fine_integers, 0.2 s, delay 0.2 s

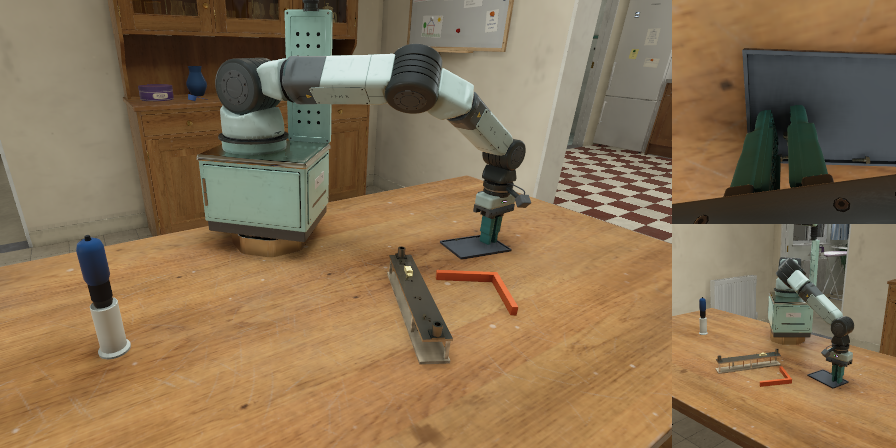R -129 548 18, 0 0 -100, 71 -71 0, 13. Camera 911 387 472, -89 -21 -40, -24 97 2
-12855,54798,1764,-28999,-12011,-8,1315

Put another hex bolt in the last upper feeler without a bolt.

-12845,54801,1502,-29000,-12010,-10,1315
